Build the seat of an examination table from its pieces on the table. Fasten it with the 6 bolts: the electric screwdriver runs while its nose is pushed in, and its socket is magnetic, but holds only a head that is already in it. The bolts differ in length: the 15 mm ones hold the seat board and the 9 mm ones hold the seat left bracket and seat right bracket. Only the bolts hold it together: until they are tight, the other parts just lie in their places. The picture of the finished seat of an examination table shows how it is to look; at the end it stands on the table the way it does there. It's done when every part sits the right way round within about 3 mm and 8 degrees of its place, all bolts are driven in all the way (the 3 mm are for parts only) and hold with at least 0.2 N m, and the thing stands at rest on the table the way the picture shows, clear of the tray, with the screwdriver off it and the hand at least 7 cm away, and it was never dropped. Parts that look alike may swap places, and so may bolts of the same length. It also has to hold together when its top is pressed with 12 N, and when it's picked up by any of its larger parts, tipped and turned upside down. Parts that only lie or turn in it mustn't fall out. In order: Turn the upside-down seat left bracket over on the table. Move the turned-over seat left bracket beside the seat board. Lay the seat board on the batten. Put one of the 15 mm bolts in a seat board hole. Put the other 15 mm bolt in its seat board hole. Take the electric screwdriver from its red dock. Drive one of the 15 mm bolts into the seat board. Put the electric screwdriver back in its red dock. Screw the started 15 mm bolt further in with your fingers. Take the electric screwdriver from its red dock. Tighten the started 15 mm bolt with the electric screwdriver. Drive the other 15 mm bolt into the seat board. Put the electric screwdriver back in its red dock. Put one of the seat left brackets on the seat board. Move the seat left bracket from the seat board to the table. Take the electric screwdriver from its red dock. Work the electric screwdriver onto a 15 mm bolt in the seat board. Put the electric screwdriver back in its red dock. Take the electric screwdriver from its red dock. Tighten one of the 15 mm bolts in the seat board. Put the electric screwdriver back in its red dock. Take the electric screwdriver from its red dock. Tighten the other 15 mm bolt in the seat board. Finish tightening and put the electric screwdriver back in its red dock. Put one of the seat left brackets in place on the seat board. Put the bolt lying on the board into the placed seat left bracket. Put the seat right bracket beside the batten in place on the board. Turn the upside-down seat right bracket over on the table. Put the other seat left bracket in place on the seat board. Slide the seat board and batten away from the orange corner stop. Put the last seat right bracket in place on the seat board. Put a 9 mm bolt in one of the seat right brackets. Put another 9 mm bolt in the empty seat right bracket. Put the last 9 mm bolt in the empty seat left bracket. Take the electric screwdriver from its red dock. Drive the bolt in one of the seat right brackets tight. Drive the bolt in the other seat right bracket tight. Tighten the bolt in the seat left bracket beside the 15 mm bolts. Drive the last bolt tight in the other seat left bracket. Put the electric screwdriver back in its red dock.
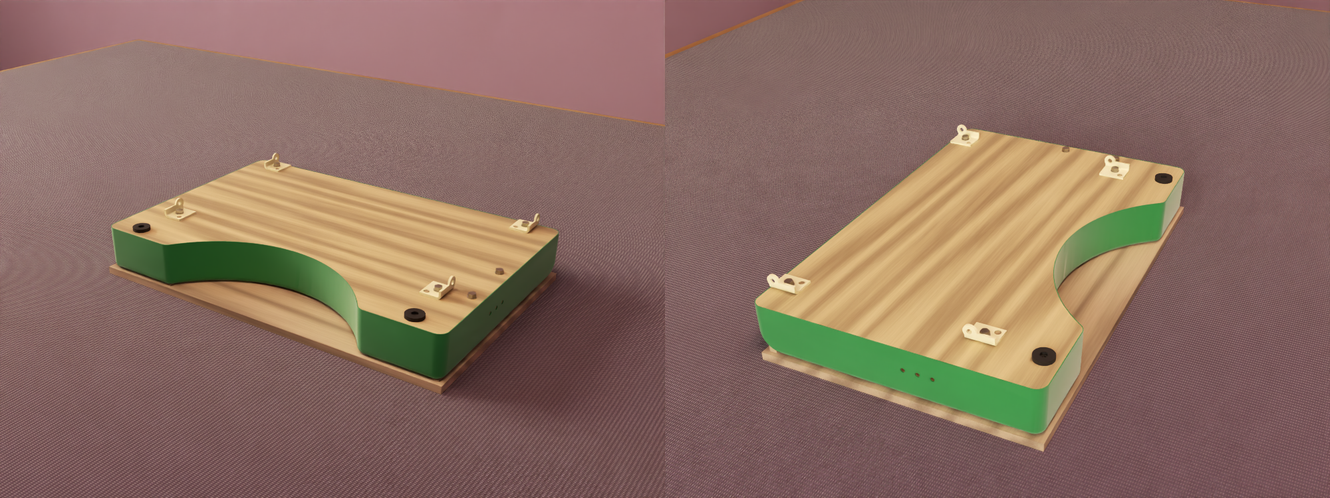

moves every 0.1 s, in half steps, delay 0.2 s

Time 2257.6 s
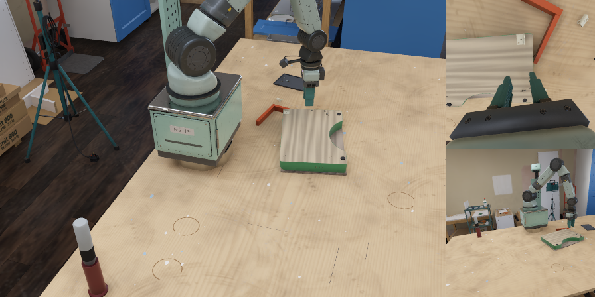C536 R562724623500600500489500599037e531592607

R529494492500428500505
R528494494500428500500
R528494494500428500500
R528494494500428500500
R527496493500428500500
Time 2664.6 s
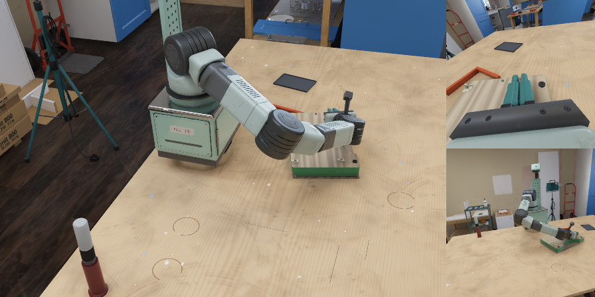C536 R580732618494531595600500506006e525683515

hold
hold
hold
hold
hold
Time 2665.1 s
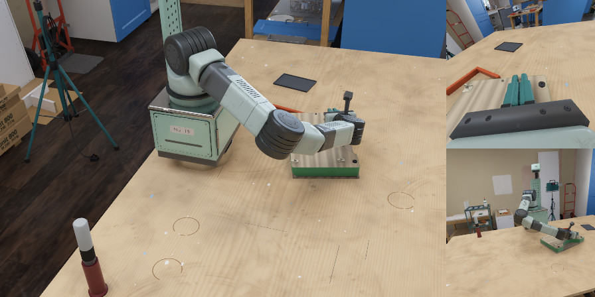C536 R580732618494531595600500506006e525683515

hold
hold
hold
hold
hold
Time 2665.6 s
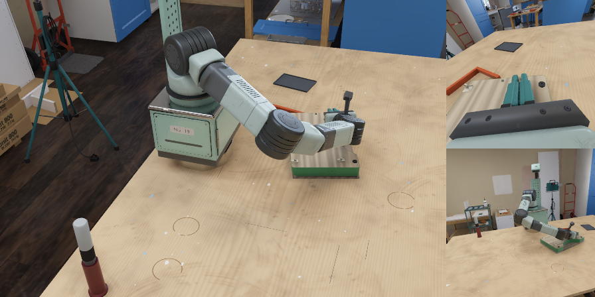C536 R580732618494531595600500506006e525683515

hold
R501502502
hold
R501502502
R501502502500500500515e505494502
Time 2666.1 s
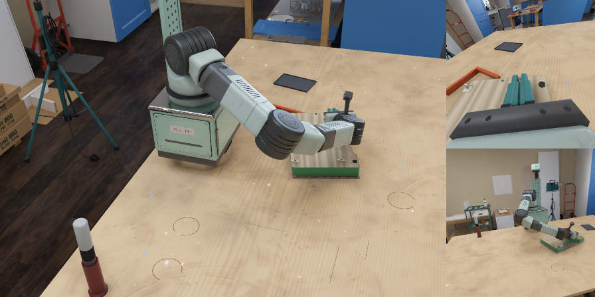C536 R580732619494531595600500506006e526683515

R501502502500500500505
hold
hold
hold
hold
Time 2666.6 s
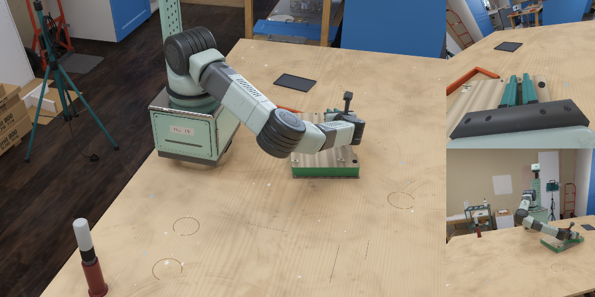C536 R580733619494531595600500506011e526682515

R500494494
R502480482497500499500
R499462468491500499504
R485442458479504495500
R467438448474508492500
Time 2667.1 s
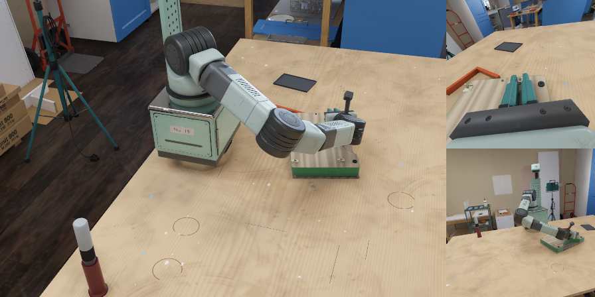C536 R580730616494532595600500506011e526677512

R446452432476512487500e434394434
R433474424481516483500
R425482420483518483500
R424482423482516485505
R423482421482514485500
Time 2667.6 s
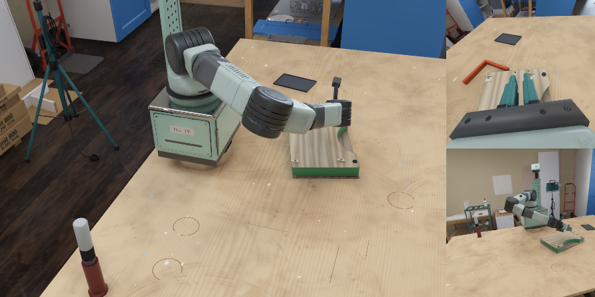C536 R568719601508550586599490497015e509651497

R425480420481514488503e388422471
R426480416481514488500
R430482416480514490500
R432484409480514490500
R435484406480512492505
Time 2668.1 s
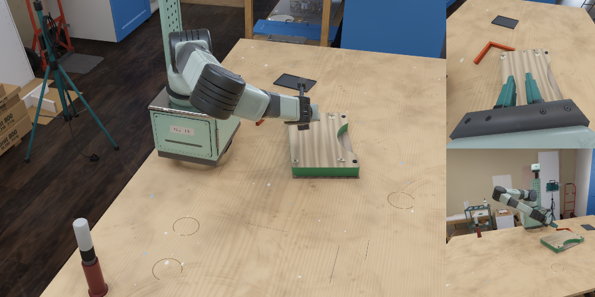C536 R549714580526561575596476486023e479631491

R438482401481512494500
R437482399482512496500e368456529
R438484403482510498500
R437486406482510498505e386468544
R432484409480510498500
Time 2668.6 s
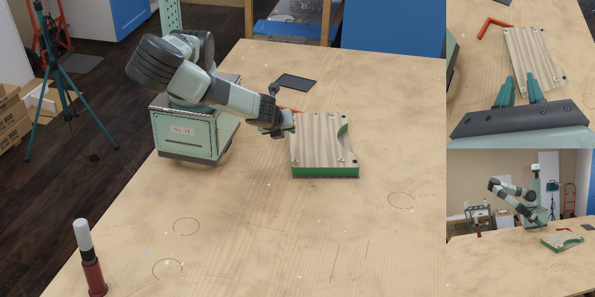C536 R532709555538571559592467479028e446617497

R425482414481510500500e395468562
R418482418479510501500
R415482426480510503505
R412480429480510505500e417468584
R408476431482510504503
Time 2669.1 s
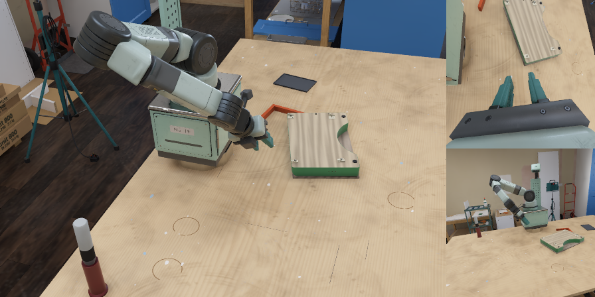C536 R513705533544579542590463477038e420608515

R405478436481510507500
R402478439482510509503
R402478437481510511500e462470584
R402476433482510510503
R410478430485510512500
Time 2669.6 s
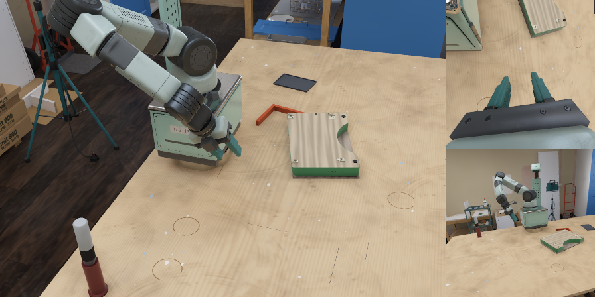C536 R488699516542587524590464475044e404601537

R412478425485510512500
R413478420486508514500e493490528
R412478419488508515505
R415480422490508514500
R414480424491508516500e503498501
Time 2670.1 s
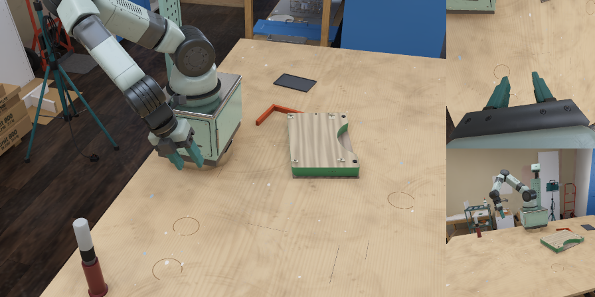C536 R465693497534594509591470472052e401598548

R416480424493508515500
R416480419493508517500
R417480421495506517500e508506474
R415482422495506517500
R413482422497508516500
